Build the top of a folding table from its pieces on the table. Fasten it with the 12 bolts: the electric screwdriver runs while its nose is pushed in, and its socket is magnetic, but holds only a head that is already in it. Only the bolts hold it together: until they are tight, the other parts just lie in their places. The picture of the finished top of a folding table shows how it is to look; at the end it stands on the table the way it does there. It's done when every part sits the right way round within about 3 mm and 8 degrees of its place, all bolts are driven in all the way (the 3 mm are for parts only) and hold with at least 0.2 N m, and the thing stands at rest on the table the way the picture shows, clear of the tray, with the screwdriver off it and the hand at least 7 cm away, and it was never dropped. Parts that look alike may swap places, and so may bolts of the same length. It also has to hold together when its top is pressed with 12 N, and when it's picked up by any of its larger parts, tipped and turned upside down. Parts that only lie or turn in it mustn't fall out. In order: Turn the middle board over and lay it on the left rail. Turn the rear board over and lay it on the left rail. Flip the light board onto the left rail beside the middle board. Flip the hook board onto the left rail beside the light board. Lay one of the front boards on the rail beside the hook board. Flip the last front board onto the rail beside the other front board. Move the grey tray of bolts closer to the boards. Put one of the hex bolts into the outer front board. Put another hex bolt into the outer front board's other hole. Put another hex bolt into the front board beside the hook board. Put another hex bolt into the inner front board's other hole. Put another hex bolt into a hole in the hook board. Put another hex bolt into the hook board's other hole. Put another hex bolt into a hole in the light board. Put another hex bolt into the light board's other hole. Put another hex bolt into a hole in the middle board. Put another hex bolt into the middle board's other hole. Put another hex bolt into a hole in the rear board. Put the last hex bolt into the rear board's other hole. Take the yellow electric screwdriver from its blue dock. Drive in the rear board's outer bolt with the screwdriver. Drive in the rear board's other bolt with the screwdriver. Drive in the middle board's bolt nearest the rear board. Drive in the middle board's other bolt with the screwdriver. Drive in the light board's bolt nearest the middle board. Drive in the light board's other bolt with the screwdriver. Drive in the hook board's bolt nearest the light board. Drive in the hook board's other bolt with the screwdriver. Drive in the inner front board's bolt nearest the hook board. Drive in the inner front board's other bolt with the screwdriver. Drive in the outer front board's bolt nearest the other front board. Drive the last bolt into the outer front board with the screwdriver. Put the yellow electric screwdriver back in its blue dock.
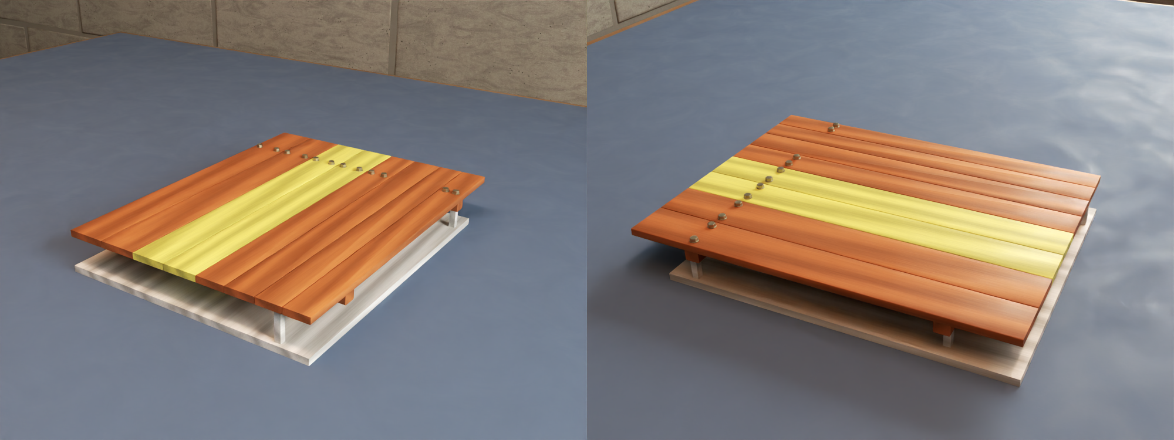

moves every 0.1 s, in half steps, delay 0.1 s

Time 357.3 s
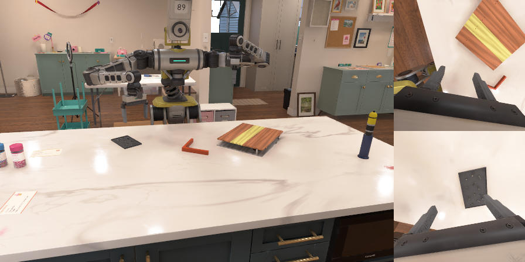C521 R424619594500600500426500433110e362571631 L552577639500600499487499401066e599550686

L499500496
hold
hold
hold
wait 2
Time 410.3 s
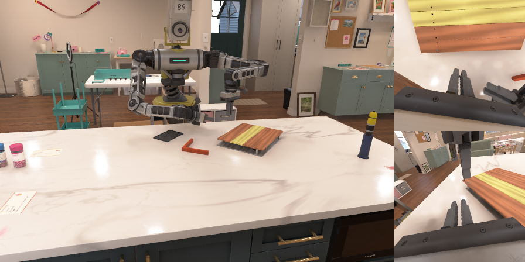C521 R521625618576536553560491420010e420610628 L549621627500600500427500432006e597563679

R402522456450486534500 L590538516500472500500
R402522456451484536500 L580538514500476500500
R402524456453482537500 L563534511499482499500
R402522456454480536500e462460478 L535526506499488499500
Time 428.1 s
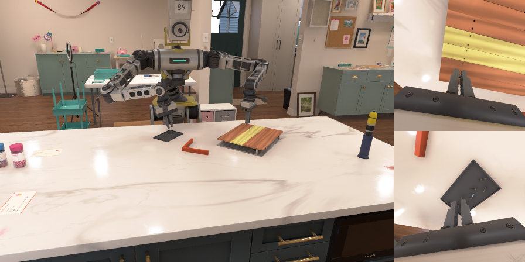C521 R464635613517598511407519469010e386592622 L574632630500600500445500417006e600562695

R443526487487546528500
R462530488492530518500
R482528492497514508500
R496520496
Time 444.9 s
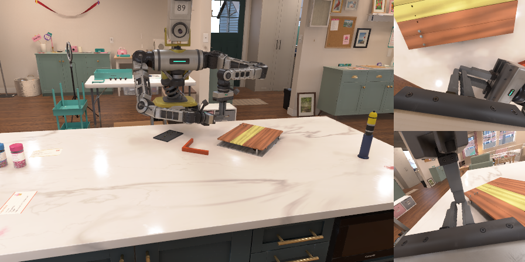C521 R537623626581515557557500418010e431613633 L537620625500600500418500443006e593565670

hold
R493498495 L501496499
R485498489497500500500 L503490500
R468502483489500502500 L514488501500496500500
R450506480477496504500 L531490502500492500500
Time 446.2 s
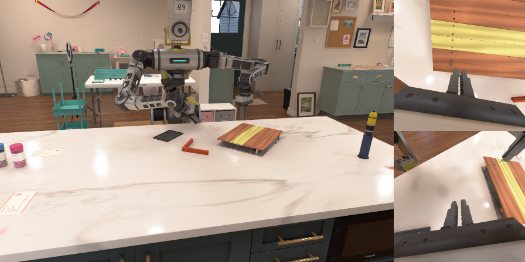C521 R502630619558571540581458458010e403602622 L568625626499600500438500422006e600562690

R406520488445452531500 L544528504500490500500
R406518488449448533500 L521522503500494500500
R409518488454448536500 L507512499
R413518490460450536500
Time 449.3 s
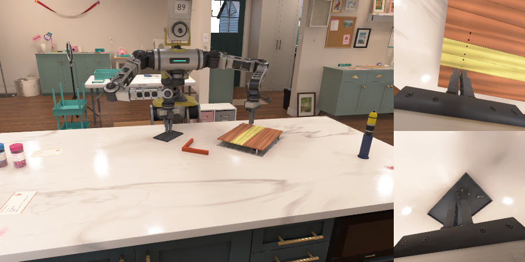C521 R464643617500600500591500542010e391589617 L578632626500600500445500417006e600563693

R497510511 L496508496
R498512507
R500512500 L497504500
R500510500 L499504501
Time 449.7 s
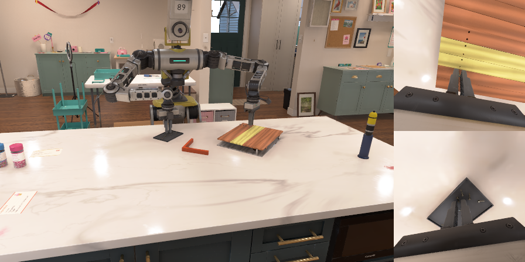C521 R463645619500600500591500542010e391590618 L578634625500600500445500417006e600563692

R500506500 L500504500
L500504500
R501502499 L500506500
L500506500
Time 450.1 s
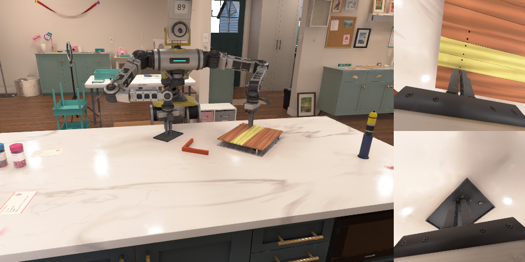C521 R463646618500600500591500542010e391590618 L578634626500600500445500417006e600563692

R500502500 L500506500
R500502500 L500508500
L501510499
R500502500500500500503
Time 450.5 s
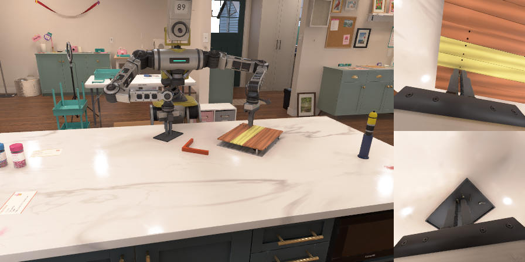C521 R463647618500600500591500542010e391590618 L578635626500600500445500417006e600563692

R500502500500500500503
R500502500500500500495
hold
hold
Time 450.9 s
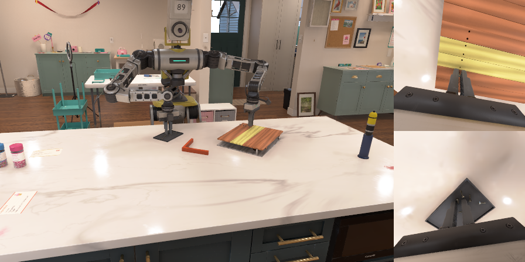C521 R463647618501600500591499542013e391590618 L578635626499600500445500417006e600563692

hold
R501502499500500500495
hold
hold
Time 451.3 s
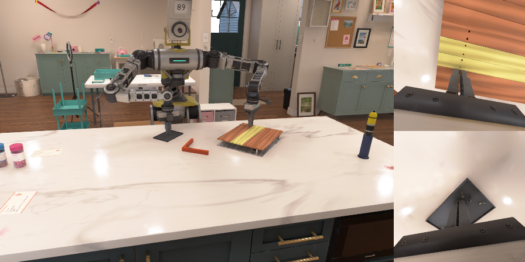C521 R463647618501600500591500542002e391590618 L578635625500600500445500417006e600564692

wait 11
L500506500
L500502500
hold
L497502500
L497504500
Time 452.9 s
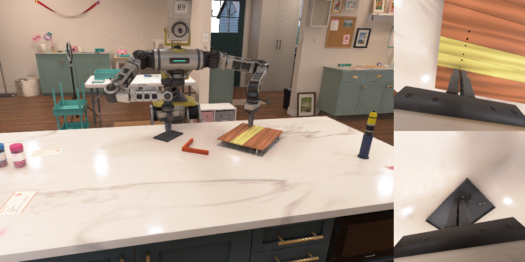C521 R463647618500600500591500542002e391590618 L578635625500600500445500417006e600564692

L500506500
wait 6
L500502500
hold
L501502501
hold
L501506501
hold
hold
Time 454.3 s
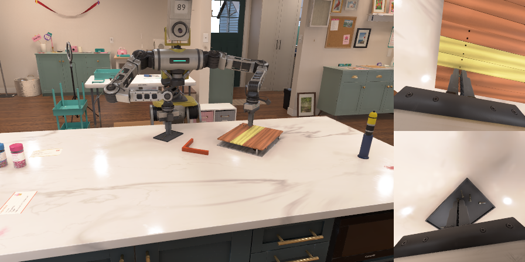C521 R463647618500600500591500542002e391590618 L577635626500600499445499417006e600563692

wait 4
L501504501
L501502501
L501502499
hold
L501504499
L501506499
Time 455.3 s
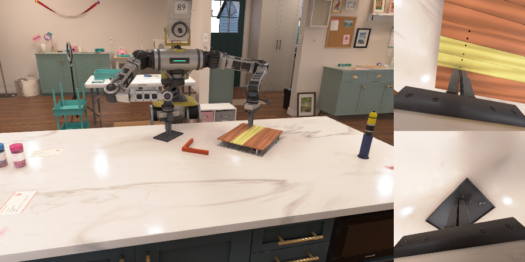C521 R463647618500600500591500542002e391590618 L578635626500600500445500417006e600564692

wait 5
L501504499
L501502499
L501496499
L503490500
L504486502
L505488503
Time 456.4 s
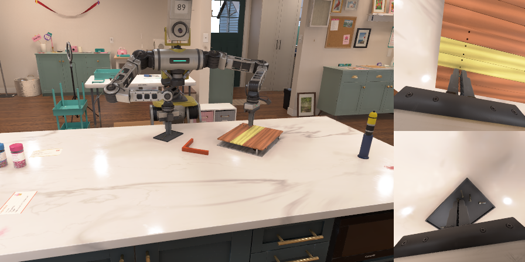C521 R463647618500600500591500542002e391590618 L578634626500600500445500417006e600563693

L504494504
L503498503
hold
hold
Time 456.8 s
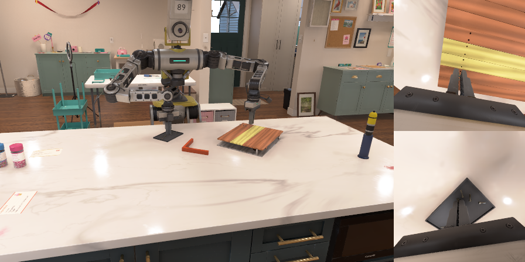C521 R463647618500600500591500542002e391590618 L579632626500600500445500417006e600562694

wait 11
L497502497
L496504496
L495506497
L495506497
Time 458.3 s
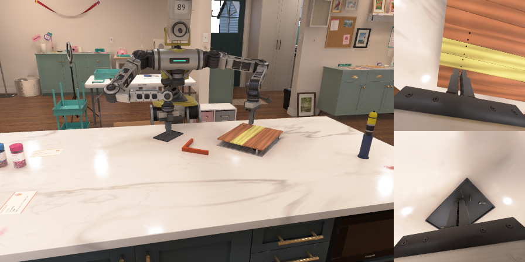C521 R463647618500600500591500542002e391590618 L578632626500600500445500417006e600563693

L496504498
L499504499
L500504500
L500506500
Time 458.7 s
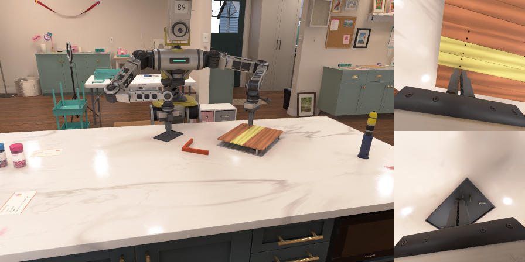C521 R463647618500600500591500542002e391590618 L577634625500600500445500417006e600563692

L500506500
L500506500
L500506500
L500506500
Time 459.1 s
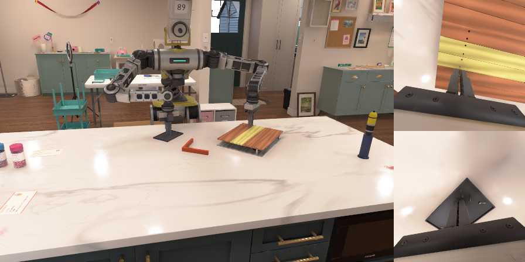C521 R463647618500600500591500542002e391590618 L577635625500600500445500417006e600564692

L500508500
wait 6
L500506500
L500502500
hold
L497502500
L497504500
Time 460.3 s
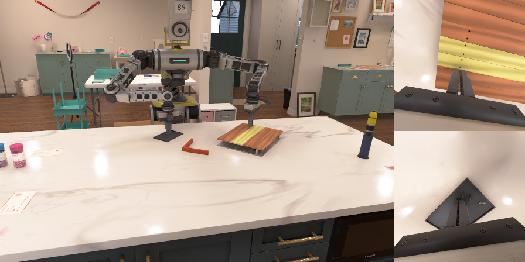C521 R463647618500600500591500542002e391590618 L577635625500600500445500417006e600564692

L499506501
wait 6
L500502500
L501502501
L503502500
hold
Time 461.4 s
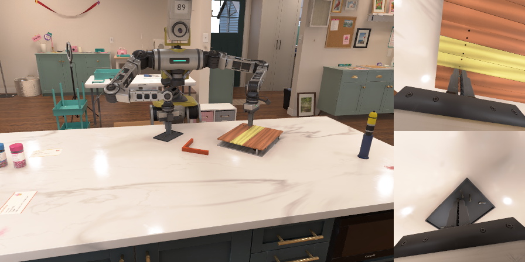C521 R463647618500600500591500542002e391590618 L577635626500600500445500417006e600564692

L501504499
L501506499
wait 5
L501504499
L501502499
hold
L501502499
L501504499
L501506499
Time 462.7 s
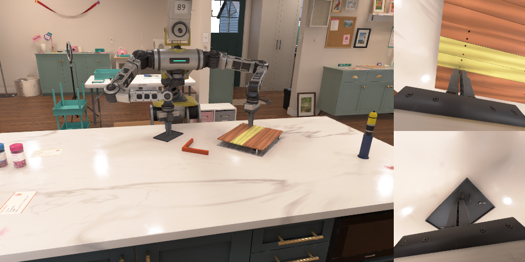C521 R463647618501600500591500542002e391590618 L578635625500600500445500417006e600564692

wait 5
L500504500
L500502500
L499500499
hold
hold
hold
hold
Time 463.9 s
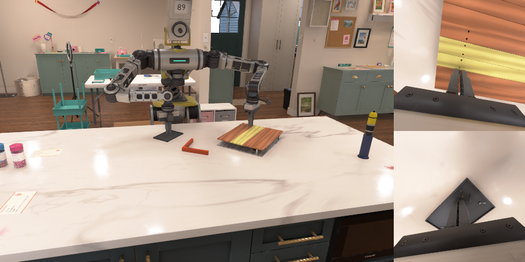C521 R463647618500600500591500542002e391590618 L577635625500600500445500417006e600564692

hold
L500502500
hold
L500504500
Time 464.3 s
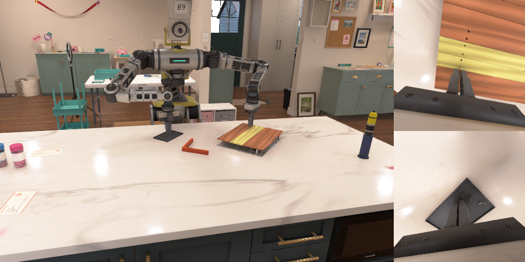C521 R463647618500600500591500542002e391590618 L577635625500600500445500417006e600564692

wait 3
L501502501
hold
L501502499
L500504497
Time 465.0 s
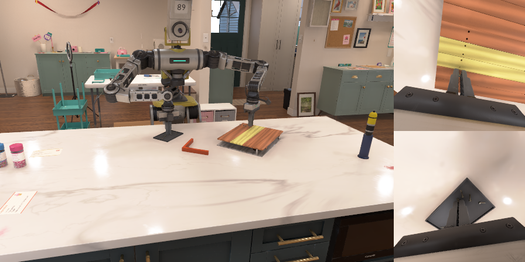C521 R463647618500600500591500542002e391590618 L578635625500600500445499417006e600564692

L499504496
L497502497
L497502500
hold
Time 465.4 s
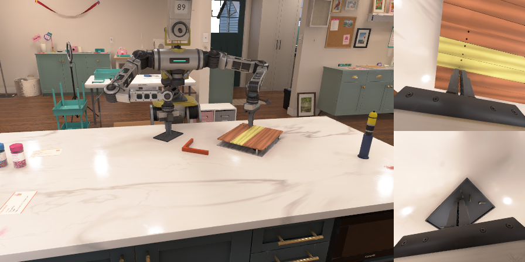C521 R463647618500600500591500542002e391590618 L578635625500600500445500417006e600564692

L494502500
L496502501
L503502503
L505502503
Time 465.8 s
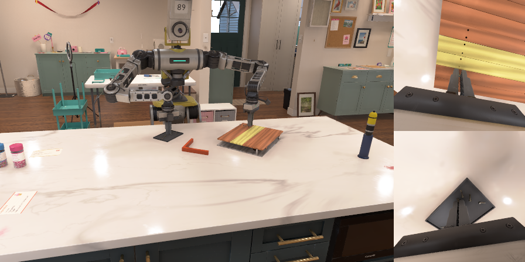C521 R463647618500600500591500542002e391590618 L577635625500600500445500417006e600564692

L507502502
L506502500
L506504497
hold
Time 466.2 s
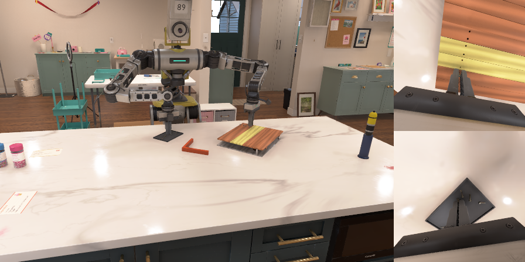C521 R463647618501600500591500542002e391590618 L578635626499600500445499417006e600564693

L500502494
hold
L499502496
hold
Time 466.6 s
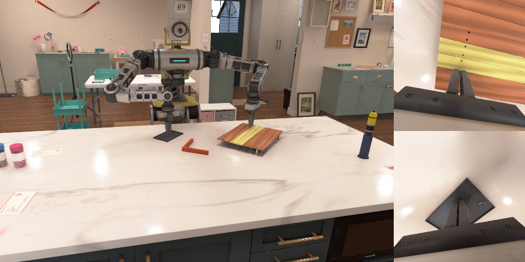C521 R463647618500600500591500542002e391590618 L578635625500600500445500417006e600564692

L500502497
hold
L500502500
hold
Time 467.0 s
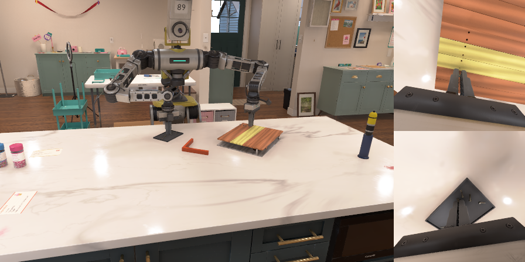C521 R463647618500600500591500542002e391590618 L578635625500600500445500417006e600564692

hold
hold
L501502499
hold
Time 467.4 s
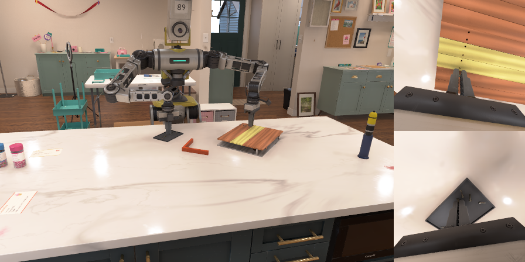C521 R463647618500600500591500542002e391590618 L578635625500600500445500417006e600564692

L500504500
hold
L500504500
hold
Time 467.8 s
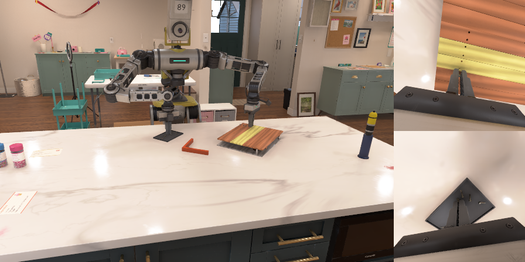C521 R463647618500600500591500542002e391590618 L578636625500600500445500417006e600564692

L500504500
hold
hold
L500502500
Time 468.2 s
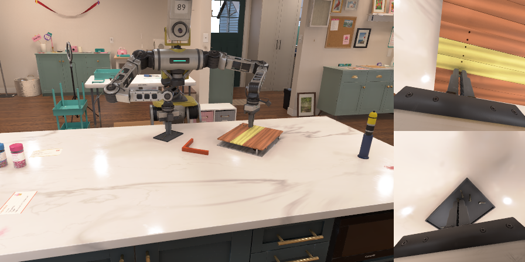C521 R463647618500600500591500542002e391590618 L578636625500600500445500417006e600564692

L500504500
hold
L501504499
hold
L501506499
L500504500500500500500
hold
